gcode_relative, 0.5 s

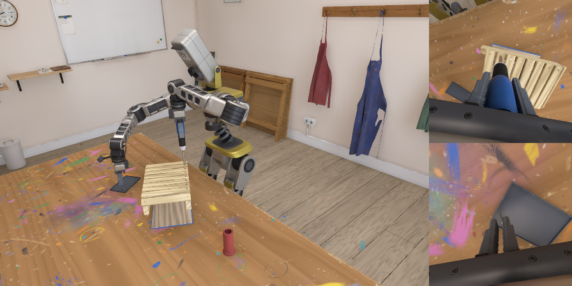R 549 -131 56, 9 -3 -100, -30 -95 0, 9. L 328 145 335, 1 0 -100, 53 85 1, 36. Base. Camera 992 1244 868, -55 -72 -42, -77 63 -6

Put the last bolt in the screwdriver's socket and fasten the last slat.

T1 G91 G1 X-5.8 Y2.1 Z-23.2 A-7.1 B-21.7 C2.0 S9.4
T2 G91 G1 X-0.4 Y0.4 Z-0.9 A0.0 B0.0 C0.0 S26.2
